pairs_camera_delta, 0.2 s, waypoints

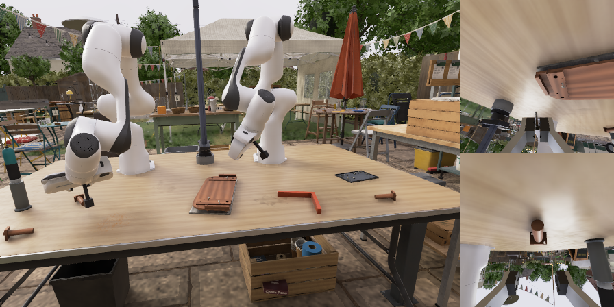R -536 115 854, -50 50 71, -74 19 -65, 44. L 37 8 1005, -33 76 56, -46 38 -80, 6. Camera 380, -3 -97 -25

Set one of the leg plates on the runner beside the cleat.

R: position x=+0 y=+0 z=+0 | L: position x=-30 y=+5 z=+2 rotation rx=-4.7 ry=+13.7 rz=+5.7 grip=-6
